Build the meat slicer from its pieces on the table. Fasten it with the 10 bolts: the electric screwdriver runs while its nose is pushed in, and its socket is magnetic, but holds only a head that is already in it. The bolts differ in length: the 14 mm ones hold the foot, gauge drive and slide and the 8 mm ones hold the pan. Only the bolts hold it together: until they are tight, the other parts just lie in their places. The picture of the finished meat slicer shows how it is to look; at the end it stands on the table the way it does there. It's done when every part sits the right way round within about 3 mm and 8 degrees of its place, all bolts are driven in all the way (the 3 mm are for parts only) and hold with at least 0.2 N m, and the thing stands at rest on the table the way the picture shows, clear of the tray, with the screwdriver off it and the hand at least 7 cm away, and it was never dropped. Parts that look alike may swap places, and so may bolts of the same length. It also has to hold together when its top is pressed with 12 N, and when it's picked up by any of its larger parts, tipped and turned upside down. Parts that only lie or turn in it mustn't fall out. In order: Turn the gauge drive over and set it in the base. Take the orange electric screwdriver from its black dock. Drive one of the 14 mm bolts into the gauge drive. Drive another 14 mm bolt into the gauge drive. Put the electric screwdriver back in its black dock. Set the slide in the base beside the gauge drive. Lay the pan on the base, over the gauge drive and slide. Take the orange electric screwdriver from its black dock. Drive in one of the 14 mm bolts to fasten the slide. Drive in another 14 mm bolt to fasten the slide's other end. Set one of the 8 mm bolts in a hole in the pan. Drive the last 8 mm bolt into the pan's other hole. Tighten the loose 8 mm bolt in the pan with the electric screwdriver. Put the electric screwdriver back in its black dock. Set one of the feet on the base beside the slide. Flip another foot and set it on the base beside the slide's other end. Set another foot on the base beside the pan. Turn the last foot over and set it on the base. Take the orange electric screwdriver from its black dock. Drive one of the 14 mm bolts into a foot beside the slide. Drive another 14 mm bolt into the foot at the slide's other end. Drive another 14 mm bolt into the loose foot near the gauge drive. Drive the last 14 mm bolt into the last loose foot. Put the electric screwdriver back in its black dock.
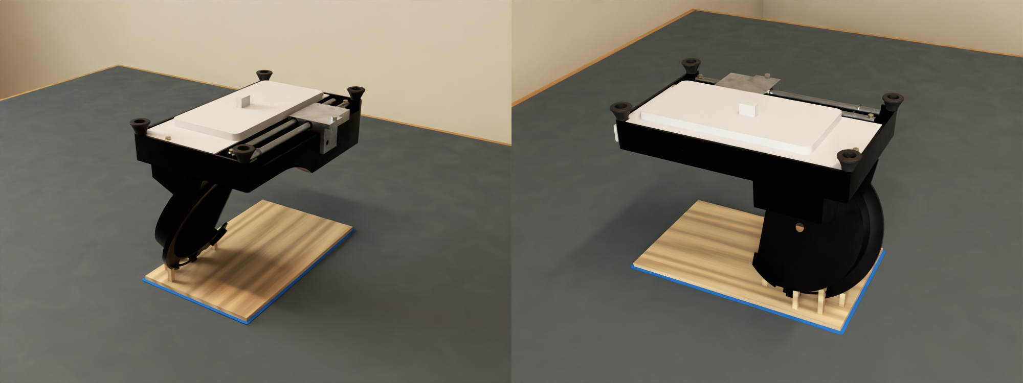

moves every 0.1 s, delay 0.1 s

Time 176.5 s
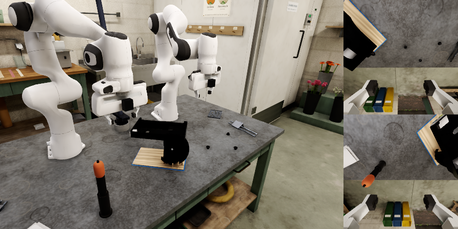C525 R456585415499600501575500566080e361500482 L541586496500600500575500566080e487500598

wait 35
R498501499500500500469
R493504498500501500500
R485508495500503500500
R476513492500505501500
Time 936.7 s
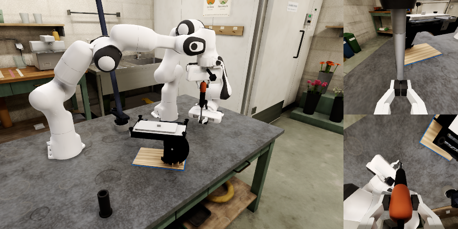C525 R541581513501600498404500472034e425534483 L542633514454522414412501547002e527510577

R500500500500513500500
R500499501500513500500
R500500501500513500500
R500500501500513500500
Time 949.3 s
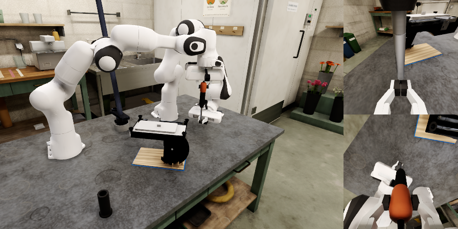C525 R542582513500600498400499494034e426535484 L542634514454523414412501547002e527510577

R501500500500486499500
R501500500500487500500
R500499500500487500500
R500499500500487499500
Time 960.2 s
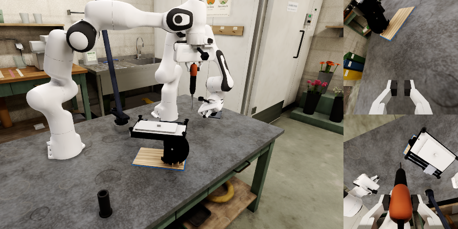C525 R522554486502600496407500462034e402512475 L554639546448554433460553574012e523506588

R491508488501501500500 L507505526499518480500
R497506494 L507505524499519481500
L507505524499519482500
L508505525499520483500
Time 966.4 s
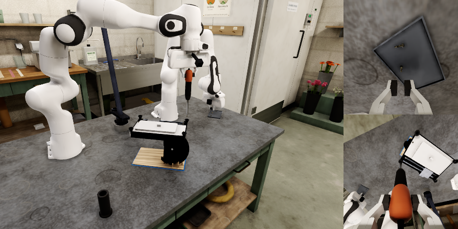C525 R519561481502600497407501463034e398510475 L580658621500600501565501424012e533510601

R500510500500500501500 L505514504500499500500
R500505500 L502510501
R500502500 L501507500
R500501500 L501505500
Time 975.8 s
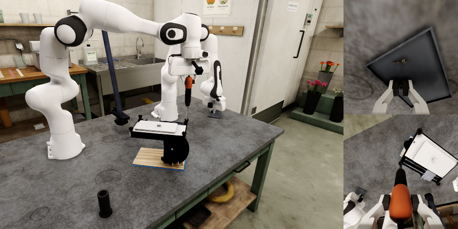C525 R519567482501600497407500463034e399511474 L582664622500600501566501425006e540514604

hold
hold
hold
hold
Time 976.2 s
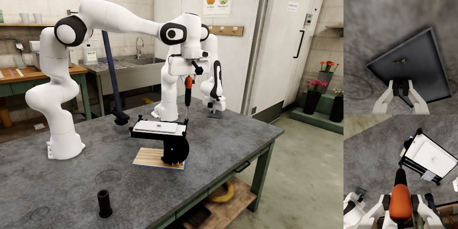C525 R519567482501600497407500463034e399511474 L582664622500600501566501425006e540514604

R500503500
hold
hold
R500504500
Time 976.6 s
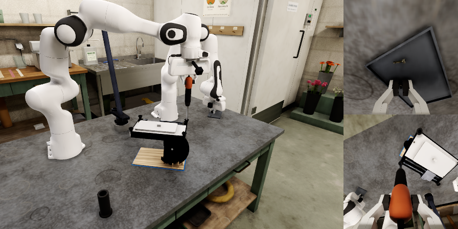C525 R519567482501600497407500463034e399511474 L582664622500600501566501425006e540514604

hold
hold
hold
hold
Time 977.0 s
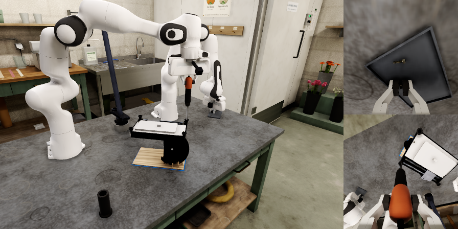C525 R519568482501600497407500463034e399510474 L582664622500600501566501425006e540514604

hold
hold
hold
hold
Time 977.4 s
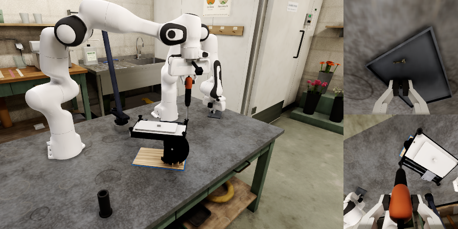C525 R519568482501600497407500463034e399510474 L582664622500600501566501425006e540514604

R500504500
hold
hold
hold
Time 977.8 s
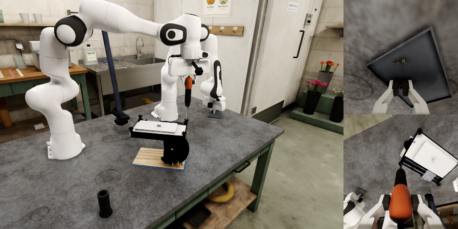C525 R519568482501600497407500463034e399510474 L582664622500600501566501425006e540514604

hold
hold
hold
hold
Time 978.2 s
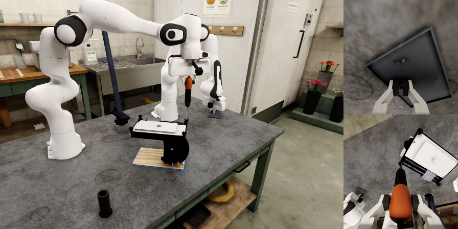C525 R519568482501600497407500463034e399510474 L582664622500600501566501425006e540514604

hold
R500504500
hold
hold
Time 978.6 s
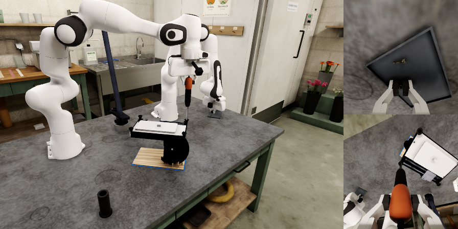C525 R519568482501600497407500463034e399510474 L582664622500600501566501425006e540514604

R500503499
hold
R501503499
hold
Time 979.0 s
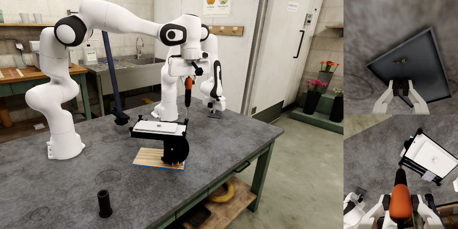C525 R519568481501600498407500463034e399511474 L582664622500600501566501425006e540514604

R500504500
hold
hold
hold
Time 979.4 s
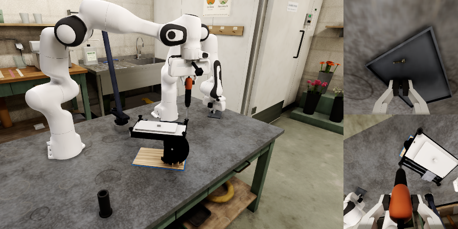C525 R519568481501600498407500463034e399511474 L582664622500600501566501425006e540514604

R500504499
hold
R500503500
hold
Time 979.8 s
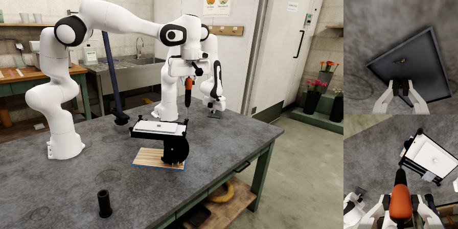C525 R519568481501600498407500462034e399511474 L582664622500600501566501425006e540514604

hold
R500504500
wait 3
R500502500
R500500500
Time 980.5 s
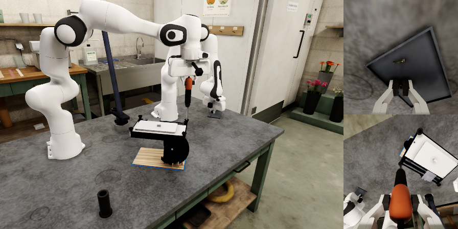C525 R519569481501600497407500463034e399511474 L582664622500600501566501425006e540514604

R500499500
R500499500
R500499500
hold
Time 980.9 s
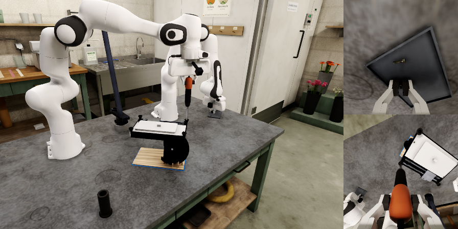C525 R519568481501600497407500463034e399511474 L582664622500600501566501425006e540514604

hold
hold
hold
hold
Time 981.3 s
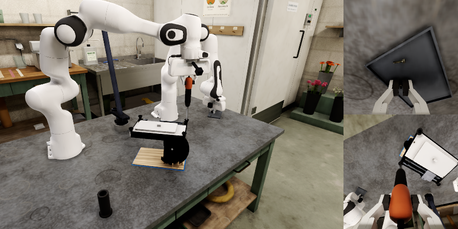C525 R519568481501600497407500463034e399511474 L582664622500600501566501425006e540514604

hold
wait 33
L501498500
L502495500
L504493499
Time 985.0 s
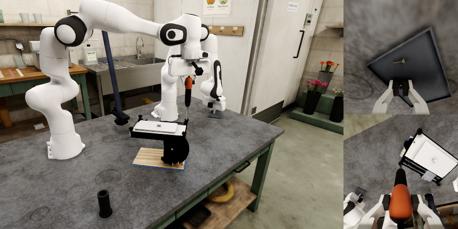C525 R519568481501600497407500463034e399511474 L582663622500600501566501425006e539514603

L505496498
L505500499
L504503499
L501504499
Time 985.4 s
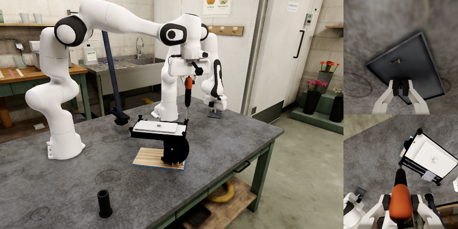C525 R519568481501600497407500463034e399511474 L584662621499600501566501425006e539514602

L499504499
L499503499
L499502500500500500514
L500501500500500500506
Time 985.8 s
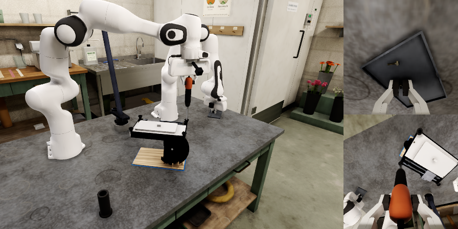C525 R519568481501600497407500463034e399511474 L584664621500600501566501425008e541514603

L500500500
hold
hold
hold
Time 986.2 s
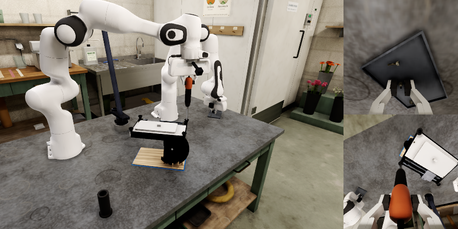C525 R519568481501600497407500463034e399511474 L584664621500600501566501425012e541514603

L499500499
L498500498
L496500496
L494500495
L495500496
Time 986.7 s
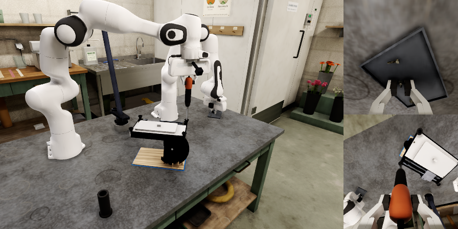C525 R519568481501600497407500463034e399511474 L582664620499600501566501424012e540514602

L497500498
hold
L499500499
hold
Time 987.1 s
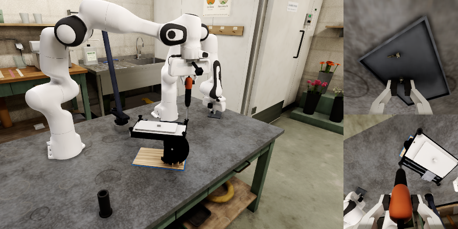C525 R519568481501600497407500463034e399511474 L581664619500600501566501425012e540514602

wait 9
L500501500
L499501499
L499501499
hold
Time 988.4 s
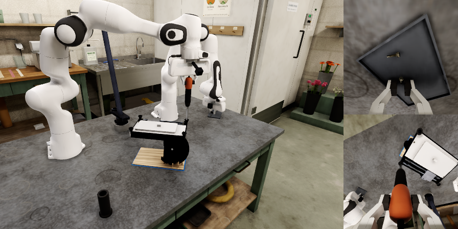C525 R519568481501600497407500463034e399511474 L581664619499600501566501425012e540514603

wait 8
L500500499
hold
hold
hold
hold
L500499500
L501498500
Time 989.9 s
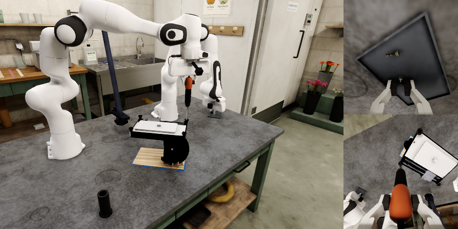C525 R519568481501600497407500463034e399511474 L581664618500600501566501425012e540514602

hold
hold
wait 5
L500501500
L500502500
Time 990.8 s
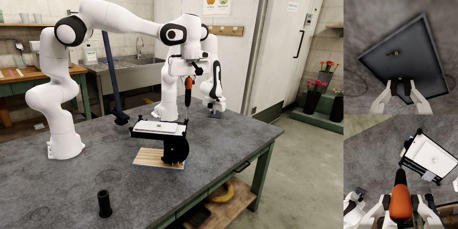C525 R519568481501600497407500463034e399511474 L581664618500600501566501425012e540514602

hold
hold
hold
hold
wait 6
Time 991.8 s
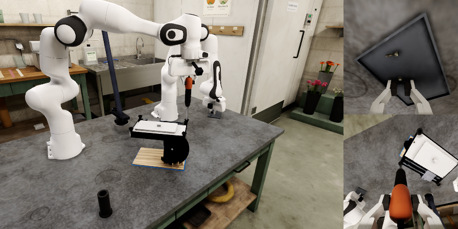C525 R519568481501600497407500463034e399511474 L581664618500600501566501425012e540514602

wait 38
L500499500
hold
L500499500
hold
